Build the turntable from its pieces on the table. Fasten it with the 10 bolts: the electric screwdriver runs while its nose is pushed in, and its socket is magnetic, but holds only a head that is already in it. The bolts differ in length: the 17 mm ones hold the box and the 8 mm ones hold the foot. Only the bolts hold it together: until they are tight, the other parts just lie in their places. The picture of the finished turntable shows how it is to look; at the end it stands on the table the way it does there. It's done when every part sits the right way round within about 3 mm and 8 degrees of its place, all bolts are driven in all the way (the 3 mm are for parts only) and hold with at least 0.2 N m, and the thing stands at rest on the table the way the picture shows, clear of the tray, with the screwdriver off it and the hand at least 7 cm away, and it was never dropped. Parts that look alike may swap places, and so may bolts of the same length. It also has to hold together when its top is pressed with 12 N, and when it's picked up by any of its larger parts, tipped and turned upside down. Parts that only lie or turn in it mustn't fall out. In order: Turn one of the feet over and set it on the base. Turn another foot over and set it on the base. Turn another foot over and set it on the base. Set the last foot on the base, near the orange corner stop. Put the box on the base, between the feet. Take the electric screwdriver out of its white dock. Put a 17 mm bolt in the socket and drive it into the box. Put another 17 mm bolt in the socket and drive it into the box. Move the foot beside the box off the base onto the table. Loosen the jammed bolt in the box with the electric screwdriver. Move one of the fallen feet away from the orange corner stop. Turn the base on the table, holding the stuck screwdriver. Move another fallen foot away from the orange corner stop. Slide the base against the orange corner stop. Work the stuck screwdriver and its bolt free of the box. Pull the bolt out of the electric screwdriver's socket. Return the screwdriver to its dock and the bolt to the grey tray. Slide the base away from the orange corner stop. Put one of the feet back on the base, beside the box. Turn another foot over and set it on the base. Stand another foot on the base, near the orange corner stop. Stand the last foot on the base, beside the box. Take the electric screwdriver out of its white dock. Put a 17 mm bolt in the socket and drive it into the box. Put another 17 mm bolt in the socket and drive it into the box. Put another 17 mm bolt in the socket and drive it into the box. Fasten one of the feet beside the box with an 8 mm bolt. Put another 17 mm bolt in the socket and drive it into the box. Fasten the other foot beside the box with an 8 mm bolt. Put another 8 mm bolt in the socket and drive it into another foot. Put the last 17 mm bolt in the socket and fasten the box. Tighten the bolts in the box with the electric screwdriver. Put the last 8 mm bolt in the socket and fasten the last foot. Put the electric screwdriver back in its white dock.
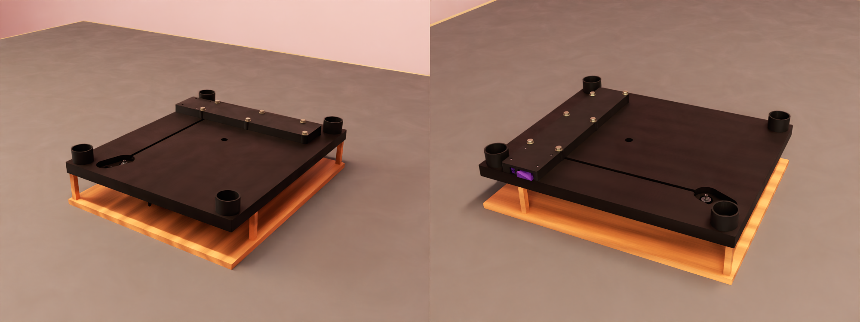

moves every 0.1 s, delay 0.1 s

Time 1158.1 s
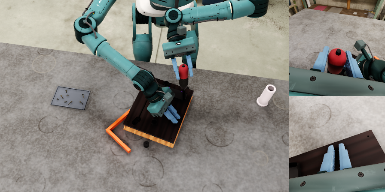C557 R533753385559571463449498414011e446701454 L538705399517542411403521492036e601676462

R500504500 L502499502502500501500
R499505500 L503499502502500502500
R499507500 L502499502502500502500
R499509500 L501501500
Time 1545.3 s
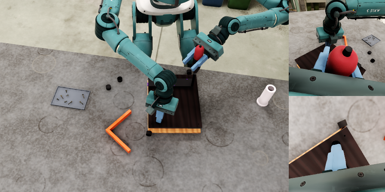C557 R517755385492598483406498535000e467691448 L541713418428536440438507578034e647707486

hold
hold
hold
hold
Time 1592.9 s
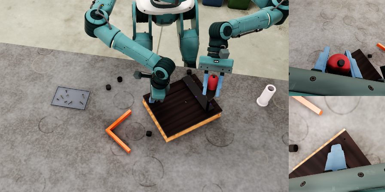C557 R509754406481598502497497600000e458689449 L559712385487565425403508524034e627690468

hold
hold
hold
hold
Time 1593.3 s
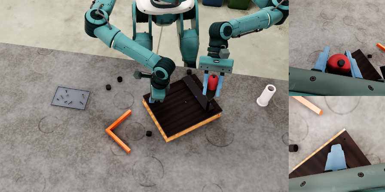C557 R509754406481598502497497600000e458689449 L559712385487565425403508524034e627690468

hold
hold
L501501500
hold
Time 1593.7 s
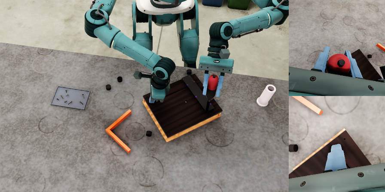C557 R510754406481598502497497600000e458689449 L560712385486564425403508524034e628690468

hold
hold
hold
hold
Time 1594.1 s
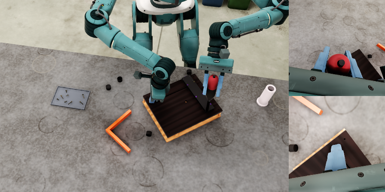C557 R510754406481598502497497600000e458689449 L559712385487565425403508524034e628690468

hold
hold
hold
R500502500
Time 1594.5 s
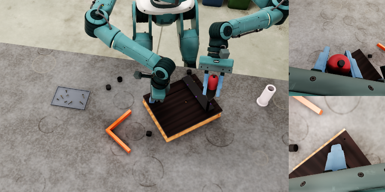C557 R510754406481598502497497600000e458689449 L560712385487565425403508524034e628690468

R500498500
R501495500500500499500
R501492501500499498500
R504493501500497492500
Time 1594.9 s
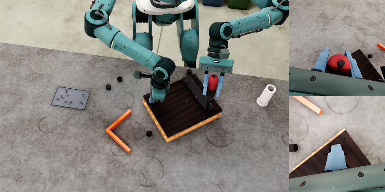C557 R510754406482598502497497600000e458688449 L560712385487565425403508524034e627690468

R506502501501495487500
R506504501502494486500
R506501501501495487500
R504500501500497492500
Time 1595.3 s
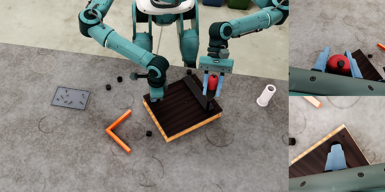C557 R512753407500600503489497599000e450691452 L560712385487565425403509524034e627690468

hold
hold
hold
hold
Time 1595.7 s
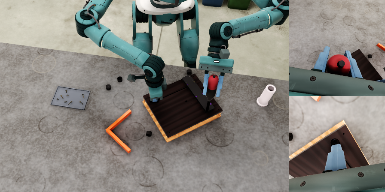C557 R513753407505600503487498599000e449691452 L560712385487564425403508524034e628690468

hold
hold
hold
hold
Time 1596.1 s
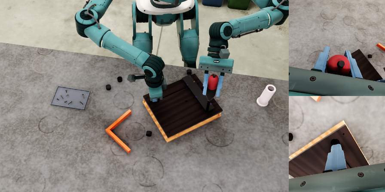C557 R513753407505600503487498599000e449691452 L560712385487564425403508524034e628690468

hold
hold
hold
hold
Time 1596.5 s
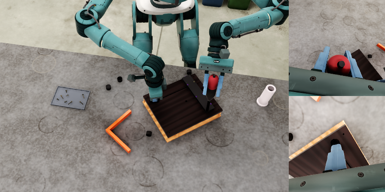C557 R513753407505600503487498599000e449691452 L560712385487565425403508524034e628690468

hold
hold
hold
hold
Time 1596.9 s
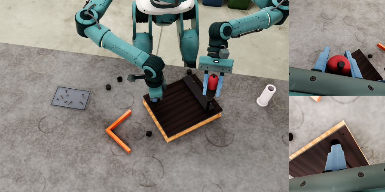C557 R513753407505600503487498599000e449691452 L560712385487565425403508524034e628690468

hold
hold
hold
hold
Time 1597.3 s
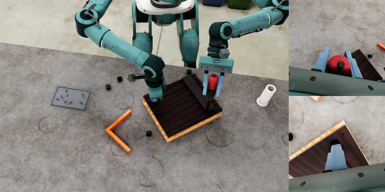C557 R513753407505600503487498599000e449691452 L560712385487565425403508524034e628690468

hold
hold
hold
R500503499501499500500
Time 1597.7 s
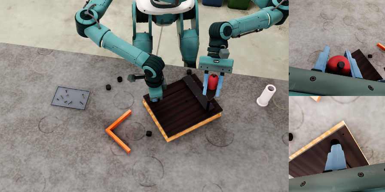C557 R513753407505600503487498599000e449691452 L560712385487564425403508524034e628690468

R500505499
R500505500
R500504500
R500506500
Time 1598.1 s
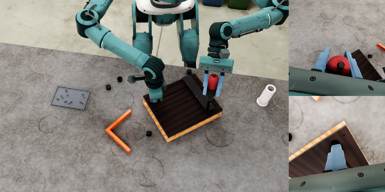C557 R513754407505600504486497599000e450692452 L560712385487564425403508524034e628690468

R500508500
R500509500
R500509501
hold
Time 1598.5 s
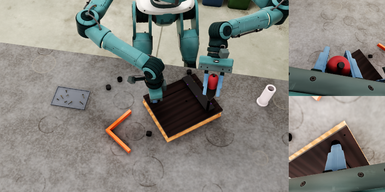C557 R513754406505600503486497599000e450692452 L560712385487564424403509524034e628690468

hold
L500502499
L500501499
hold
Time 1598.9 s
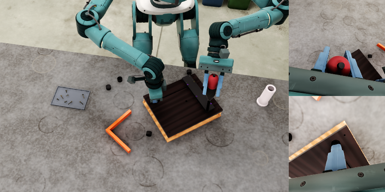C557 R513754406505600503486498599000e450692452 L560712385487565425403508524034e628690468

hold
hold
hold
hold
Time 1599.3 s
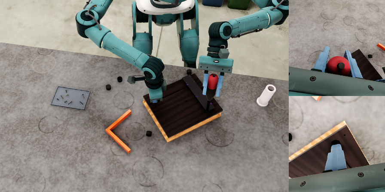C557 R513754406505600503486498599000e450692452 L559712385487564425403508524034e627690468

hold
hold
hold
hold
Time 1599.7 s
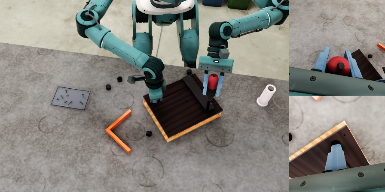C557 R513754406505600503486498599000e450692452 L559712385487564425403508524033e628690468

hold
hold
hold
hold
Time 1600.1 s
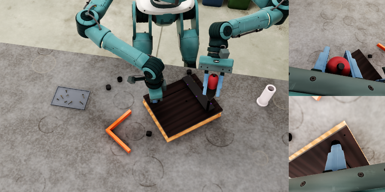C557 R513754406505600503486498599000e450692452 L559712385487564425403508524034e627690468

hold
hold
L501502499
hold
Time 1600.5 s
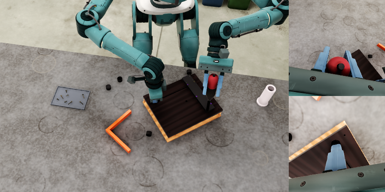C557 R513754406505600503486498599000e450692452 L559712385487564424403509524034e627690468

hold
hold
hold
hold
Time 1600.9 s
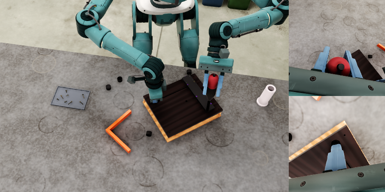C557 R513754406505600503486498599000e450692452 L560712385487564424403509524034e628690468

hold
hold
hold
hold
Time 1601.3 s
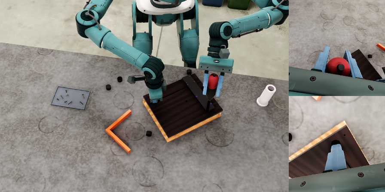C557 R513754406505600503486498599000e450692452 L560712385487564425403508524034e628690468

hold
hold
hold
hold
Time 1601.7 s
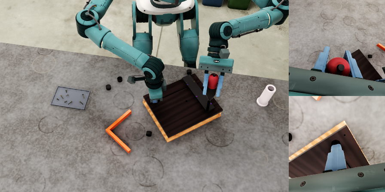C557 R513754406505600503486498599000e450692452 L560712385487564425403508524034e628690468

L500501500
L501502499
L500501499
hold
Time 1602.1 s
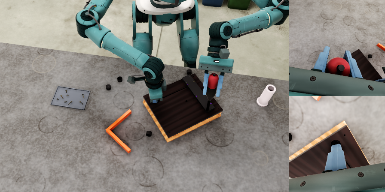C557 R513754406505600503486498599000e450692452 L560712385487564425403508524034e628690468

hold
hold
hold
hold
